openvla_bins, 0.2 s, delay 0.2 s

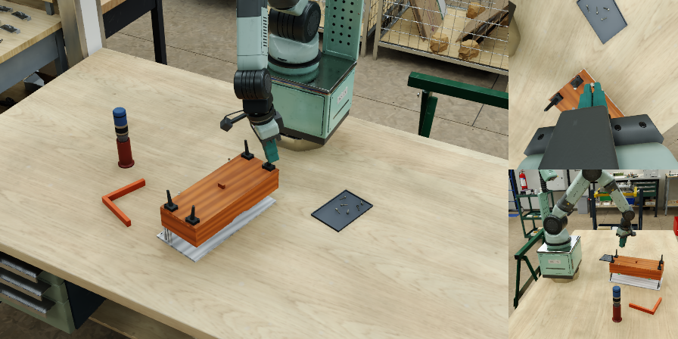R 44 -36 1779, 21 73 65, 33 57 -75, 6. Camera 1239, 0 -80 -61

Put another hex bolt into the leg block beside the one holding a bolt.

104 112 136 135 148 113 0
